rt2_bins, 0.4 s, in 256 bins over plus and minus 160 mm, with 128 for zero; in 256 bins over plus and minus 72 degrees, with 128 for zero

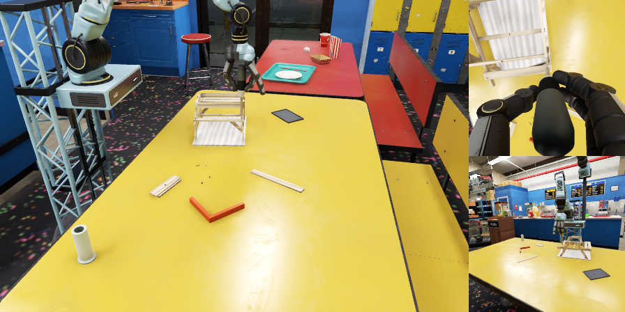R 650 75 254, 1 0 -100, 100 -8 1, 25, tips 0 -22 175, 30 17 178, 0 26 178, -30 95 177. Base. Camera 826 -1326 729, -12 86 -49, 99 14 -1

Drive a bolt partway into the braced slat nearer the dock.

0 128 123 128 128 127 128 239 128 128 128 128 128 128 128 128 128 128 128 128 128 128 128
